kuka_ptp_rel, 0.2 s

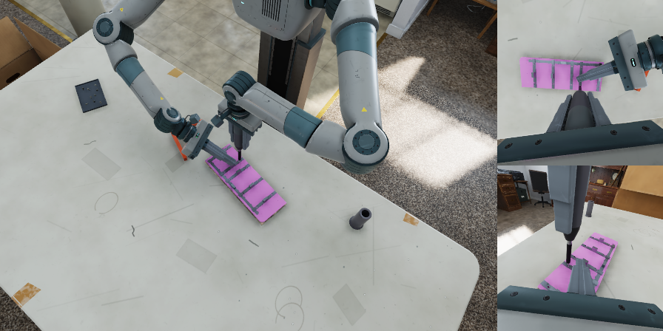R joints 61 22 -100 92 -59 28 -72, 468 146 51, -22 84 -50, 97 26 1, 0. L joints 75 40 -90 131 -105 90 -89, 433 156 149, -1 0 -100, -1 -100 0, 37. Torso joints 753. Base. Camera 890 501 1056, -39 -26 -88, -60 80 3

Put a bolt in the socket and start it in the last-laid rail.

R: PTP_REL {A1 -0.48, A2 0.00, A3 0.25, A4 -0.45, A5 0.09, A6 0.26, A7 -0.60}
L: PTP_REL {A1 -0.15, A2 -0.01, A3 -0.10, A4 -0.09, A5 -0.22, A6 -0.09, A7 -0.06}
L: GRIP(0.4)
